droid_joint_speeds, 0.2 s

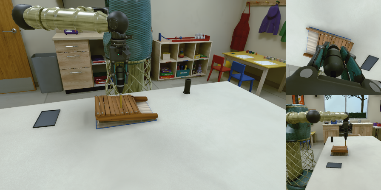R joints 92 33 88 102 92 89 -121, 731 -37 234, 0 0 -100, 18 -98 0, 35. Torso joints 668. Base. Camera 1463 4 517, -89 8 -45, 8 100 2

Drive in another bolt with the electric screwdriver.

[-0.02, 0.22, 0.03, 0.52, -0.02, 0.02, 0.30, 0.77, 0.004, 0.000, 0.000, 0.00]
